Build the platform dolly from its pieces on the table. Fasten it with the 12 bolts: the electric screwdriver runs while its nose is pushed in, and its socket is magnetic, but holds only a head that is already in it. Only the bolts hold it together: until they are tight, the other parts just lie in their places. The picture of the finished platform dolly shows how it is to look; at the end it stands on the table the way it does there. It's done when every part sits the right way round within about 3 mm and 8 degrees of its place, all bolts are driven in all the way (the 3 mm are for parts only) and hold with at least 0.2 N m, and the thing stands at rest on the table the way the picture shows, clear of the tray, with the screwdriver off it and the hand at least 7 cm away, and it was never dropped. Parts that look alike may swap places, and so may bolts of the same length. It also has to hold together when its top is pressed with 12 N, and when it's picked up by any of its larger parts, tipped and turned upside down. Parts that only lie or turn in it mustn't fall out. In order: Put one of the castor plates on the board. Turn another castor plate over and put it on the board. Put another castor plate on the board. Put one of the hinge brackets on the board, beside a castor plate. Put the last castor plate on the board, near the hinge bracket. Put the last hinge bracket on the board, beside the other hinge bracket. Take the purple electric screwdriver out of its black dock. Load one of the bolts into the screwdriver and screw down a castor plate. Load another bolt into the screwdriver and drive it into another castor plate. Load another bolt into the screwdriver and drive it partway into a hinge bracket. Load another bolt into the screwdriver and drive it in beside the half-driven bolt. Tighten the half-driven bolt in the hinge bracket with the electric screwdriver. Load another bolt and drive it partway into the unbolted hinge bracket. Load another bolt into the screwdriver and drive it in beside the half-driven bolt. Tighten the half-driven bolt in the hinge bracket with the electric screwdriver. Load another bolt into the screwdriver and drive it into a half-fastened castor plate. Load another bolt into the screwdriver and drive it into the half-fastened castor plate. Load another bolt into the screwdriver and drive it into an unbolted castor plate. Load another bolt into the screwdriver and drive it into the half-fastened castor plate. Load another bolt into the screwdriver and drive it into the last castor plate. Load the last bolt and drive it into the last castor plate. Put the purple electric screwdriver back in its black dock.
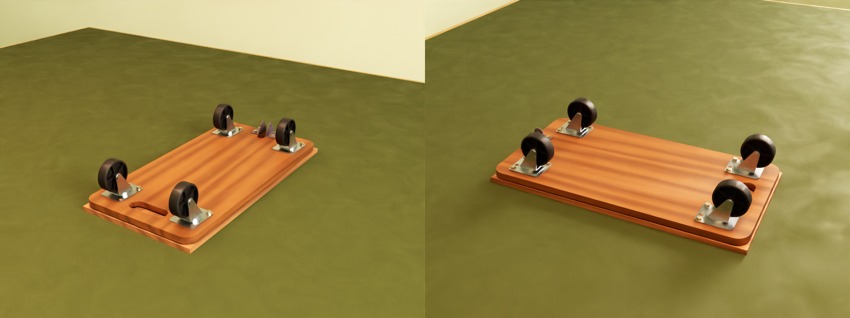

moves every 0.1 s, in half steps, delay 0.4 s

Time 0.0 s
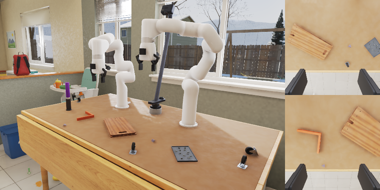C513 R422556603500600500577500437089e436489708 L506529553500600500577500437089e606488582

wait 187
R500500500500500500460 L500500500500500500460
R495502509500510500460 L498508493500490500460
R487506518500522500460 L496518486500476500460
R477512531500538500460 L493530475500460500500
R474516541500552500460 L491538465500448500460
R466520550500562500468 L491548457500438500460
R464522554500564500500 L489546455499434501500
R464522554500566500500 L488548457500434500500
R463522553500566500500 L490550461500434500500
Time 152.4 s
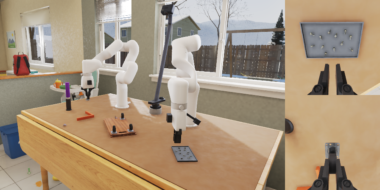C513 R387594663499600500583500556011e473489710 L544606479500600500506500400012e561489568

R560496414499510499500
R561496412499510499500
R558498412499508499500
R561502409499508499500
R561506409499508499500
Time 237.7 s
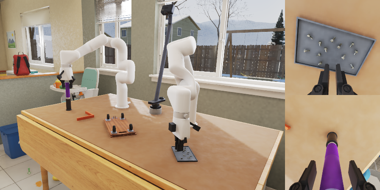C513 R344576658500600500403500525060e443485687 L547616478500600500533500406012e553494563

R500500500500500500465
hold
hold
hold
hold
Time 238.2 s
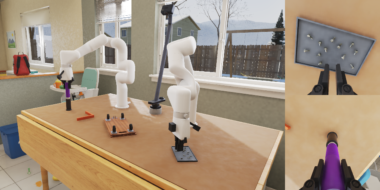C513 R345576658500600500403500525032e443485687 L547616478500600500533500406012e553494563

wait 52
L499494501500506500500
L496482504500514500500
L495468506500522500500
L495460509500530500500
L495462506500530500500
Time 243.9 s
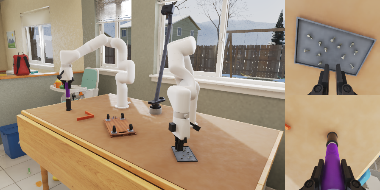C513 R345576658500600500403500525032e443485687 L547615478500600500531500405012e553493563

L496472504501522499500
L497486503501512499500
L499494501
hold
hold
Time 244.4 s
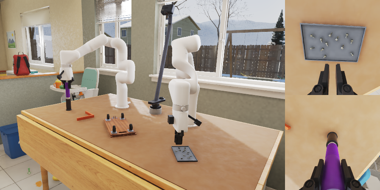C513 R345576658500600500403500525032e443485687 L545606479500600500509500400012e561489568

L500500500
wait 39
L499504501500500494500
L497508503501502487500
L493514507500502479500
L492518509501500472500
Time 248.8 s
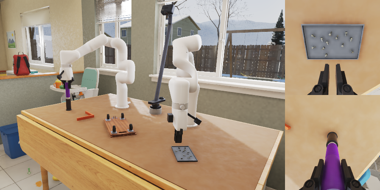C513 R345576658500600500403500525032e443485687 L545606480500600500507500400012e562489568

L488522511503500467500
L489524509503500464500
L492524509503502464500
L492520509503502467500
L495514506500500476500
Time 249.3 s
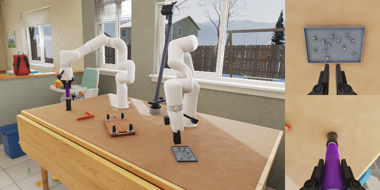C513 R345576658500600500403500525032e443485687 L544609481517598501506500400012e551493568

L494510503501500484500
L500504500501500493500
hold
hold
hold
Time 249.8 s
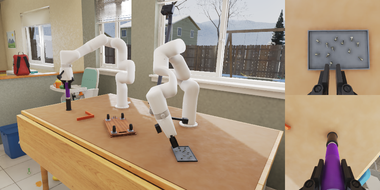C513 R345576658500600500403500525032e443485687 L542614483543590502506499400012e537501568

L499500501
hold
hold
hold
hold
hold
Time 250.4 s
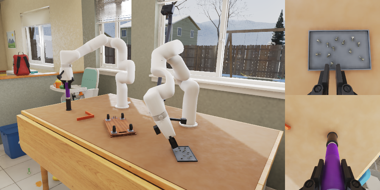C513 R345576658500600500403500525032e443485687 L542615483545589502506500400012e537502568

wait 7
L508506500500498500500
L521516500500494500500
L527520503
L519518503500496500500
L510514501
L504512501
L499506499
L500502500
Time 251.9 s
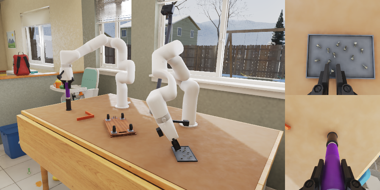C513 R345576658500600500403500525032e443485687 L546618484545589504509500400012e536503567

hold
hold
hold
L500502500
hold
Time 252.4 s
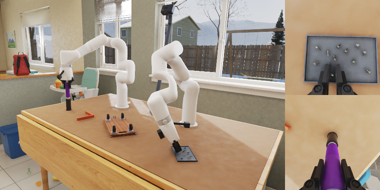C513 R345576658500600500403500525032e443485687 L546620484545589504510500400012e536503566

L501504501
L500504500
R500500500 L500500500
hold
hold
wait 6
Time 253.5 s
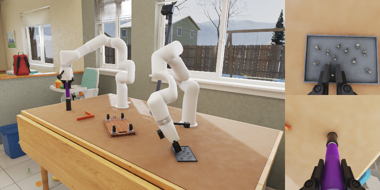C513 R345576658500600500403500525032e443485687 L546620484545589504510500400012e535504566

hold
hold
hold
hold
L500500500500500500495
hold
hold
hold
L500500500500500500497
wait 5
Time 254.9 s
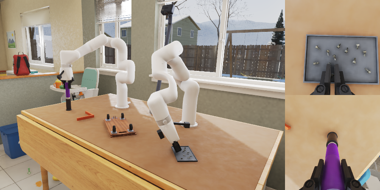C513 R345576658500600500403500525032e443485687 L546620484545589504510500400006e535504566

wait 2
L500494500
L499478501
L496472504500508500500
L492480512500520500500
L485490522500534500500
L479494529500550500500
L476500535500560500500
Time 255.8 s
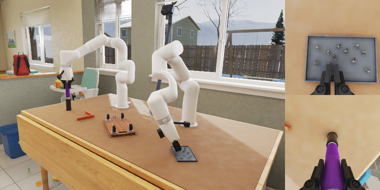C513 R345576658500600500403500525032e443485687 L546617484545589504509500400006e537501568

L475502537499562499500
L473500535499562499500
L472500537500562500500
L475500537500562500500
L473502535500562500500
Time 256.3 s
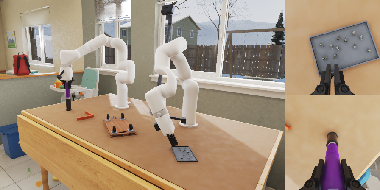C513 R345576658500600500403500525032e443485687 L541615491542589485467500406006e547493578

L473504532500558500500
L477506528500546500500
L483510519500532500500
L493516507
L500520503500504500500
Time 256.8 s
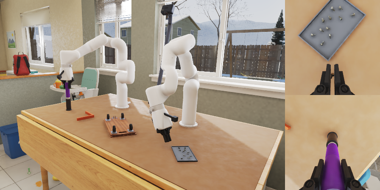C513 R345576658500600500403500525032e443485687 L534615501527589463420500440006e560487582

L504516498
L503510497
hold
hold
hold
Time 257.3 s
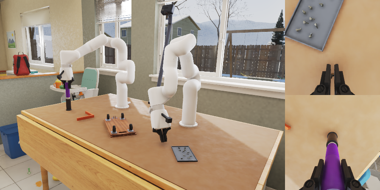C513 R345576658500600500403500525032e443485687 L531619505520589459410500457006e556489583

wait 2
L500502500
hold
L500504500
L500504500
L500504500
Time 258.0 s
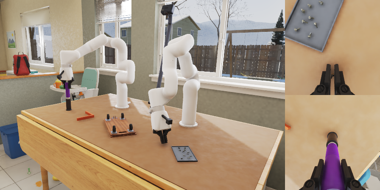C513 R345576658500600500403500525032e443485687 L531620504519589459410500457006e555489583

L500504500
L500504500
L500500500
hold
hold
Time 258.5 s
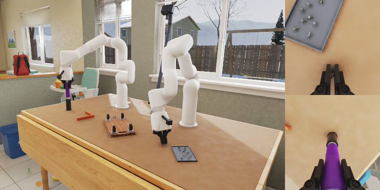C513 R345576658500600500403500525032e443485687 L531621504520589459410500457006e553490583

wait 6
L500500500500500500505
hold
hold
hold
hold
hold
L499500501501502501500
L500496503504504501500
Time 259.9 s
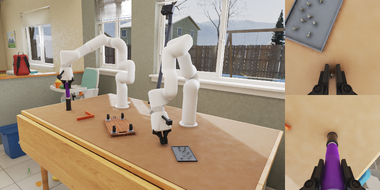C513 R345576658500600500403500525032e443485687 L531621504519589459410500457011e553490583

L500496506509510502500
L498500509516516506500
L498502511523522507500
L496500510527526509500
L498500511529530510500
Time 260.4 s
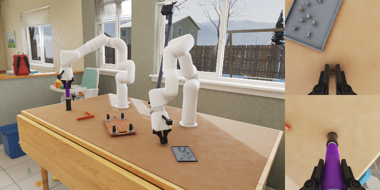C513 R345576658500600500403500525032e443485687 L531620505517591461408500460011e557488581

L501500511530530508500
L501502511530528506500
L499502510527526503500
L500504508520522502500
L500504506514514502500
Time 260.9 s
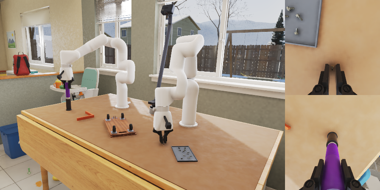C513 R345576658500600500403500525032e443485687 L531621508503598482401500484011e568486574

L500504503508508500500
L500504500
L500504497500500500500
L501504499
L501504501
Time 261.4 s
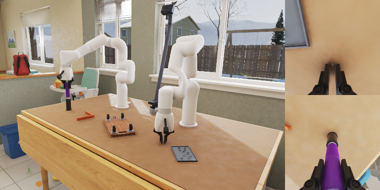C513 R345576658500600500403500525032e443485687 L531621510500600499400500501011e566487573

hold
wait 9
L501504501500500500489
hold
hold
hold
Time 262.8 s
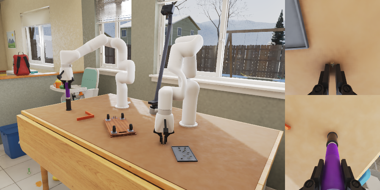C513 R345576658501600500403501525032e443485687 L531622509500600499400500501011e565487572

L500502500
hold
hold
L500496500
L500490500
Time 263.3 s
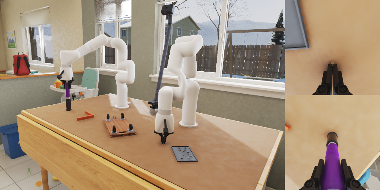C513 R345576658500600500403500525032e443485687 L531622509500600500400500501002e565487572

L499486499
L500488500
L500492500
hold
hold
hold
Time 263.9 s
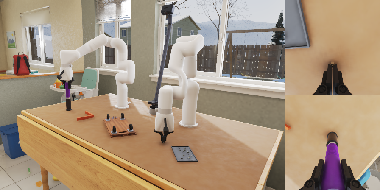C513 R345576658500600500403500525032e443485687 L531620509500600499400500501002e568486573

hold
hold
hold
hold
hold
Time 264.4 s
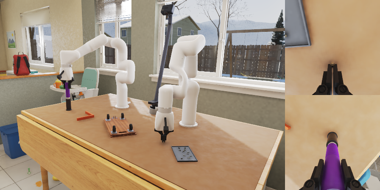C513 R345576658500600500403500525032e443485687 L531620509500600499400500501002e569486573

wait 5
R500498500
R500484500 L500494500
R499466501 L500486500
R499442501 L499478499
R501432501 L499474499
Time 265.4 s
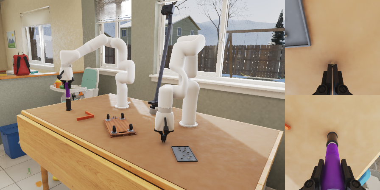C513 R345576658500600500403500525032e443485687 L531620509500600499400500501002e569486573

R499418499 L497474497500502500500
R497402494 L494472492500506500500
R498392490 L484476485497510500500
R504394490 L476480481496514499500
R522412476498500496500 L469484475493520499500
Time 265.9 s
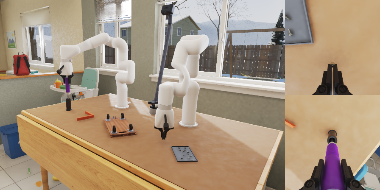C513 R345562658500600500403500525032e445485691 L531614509500600499400500501002e575485574

R545440457498500490500 L464486468493524502500
R566476439499498489500 L461488465492526503500
R579500431498500490500 L461488462490526502500
R583514432497500489500 L461488465490528502500
R582512431497500489500 L463488466489530503500
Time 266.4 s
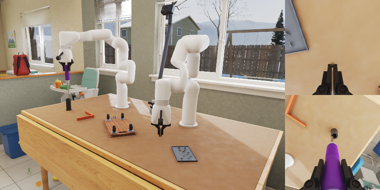C513 R349538653503600499403503525032e446484691 L524609503499600495401500517002e573485574

R582514431498500487500 L467488470490530505500
R580518430498500487500 L469490477490530505500
R579518431495500487500 L474494481490530505500
R581514428495498487500 L474496484492530506500
R580512430497500489500 L478496488490530508500
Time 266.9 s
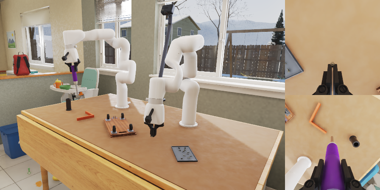C513 R371540634513599497404513525032e451484695 L514605494494599487410500543002e566487573

R576512431497500489500 L483498495490530508500
R577512430497500489500 L486498501493530507500
R579512428498500487500 L487498502493530507500
R579514428498500487500 L490498505492530509500
R574514430497500489500 L493500510493530507500
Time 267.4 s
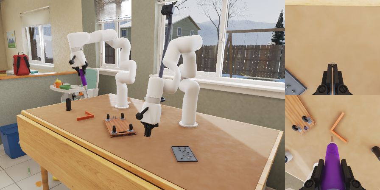C513 R392545615524597494406524524032e452484695 L508604490484597481425500567002e564487572

R574512430497500489500 L498500511495530509500
R569510433497500489500 L499500516495530509500
R569514433495500487500 L502500518495530509500
R574518430495500487500 L504502522495530509500
R577520430497500489500 L510502525496530510500
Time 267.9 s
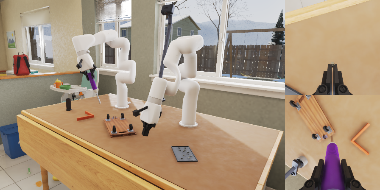C513 R414549595534594492409535523032e451484689 L505604492472594482447500585002e566487572

R579516431497500489500 L512504535498530509500
R582514431497500489500 L516504539499530510500
R580510432497500489500 L520506543499532510500
R579512431497500489500 L525506544499530510500
R579514431495500487500 L525508547499528510500
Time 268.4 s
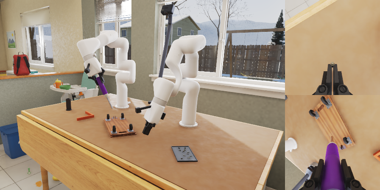C513 R434554577544589490413545522032e450485680 L507604499459590488473501596002e571486574

R577516433495502487500 L526508545500526508500
R579516428497502489500 L528508547500526508500
R574514430497500489500 L525508547502524507500
R570510434495500487500e510520447 L525508547502522507500
R559508440497500489500 L520504540502520507500
